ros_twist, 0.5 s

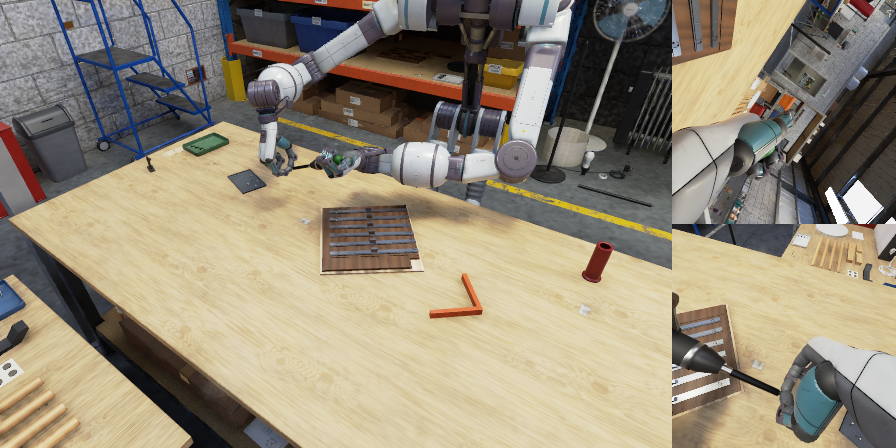R 572 -418 140, -40 37 -84, 86 -16 -49, 0, tips 24 49 133, 28 65 135, 9 55 83. L 636 -256 297, 42 -38 82, -89 -3 45, 0, tips 85 -117 98, 31 -55 96, 7 -48 87. Base. Camera 1591 313 844, -70 -39 -60, -47 88 -3

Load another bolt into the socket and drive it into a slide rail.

right_twist: {linear: {x: -0.005, y: -0.015, z: -0.007}, angular: {x: -0.02, y: -0.06, z: -0.03}}
right_gripper: {position: 0.000}
right_thumb: {thumb_x: 0.000, thumb_y: 0.000, thumb_z: 0.000}
right_index: {index_x: 0.000, index_y: 0.000, index_z: 0.000}
right_middle: {middle_x: 0.000, middle_y: 0.000, middle_z: 0.000}
left_twist: {linear: {x: 0.000, y: 0.000, z: 0.000}, angular: {x: 0.00, y: 0.00, z: 0.00}}
left_gripper: {position: 0.000}
left_thumb: {thumb_x: 0.000, thumb_y: 0.000, thumb_z: 0.000}
left_index: {index_x: 0.000, index_y: 0.000, index_z: 0.000}
left_middle: {middle_x: 0.000, middle_y: 0.000, middle_z: 0.000}
cmd_vel: {linear: {x: 0.000, y: 0.000}, angular: {z: 0.000}}
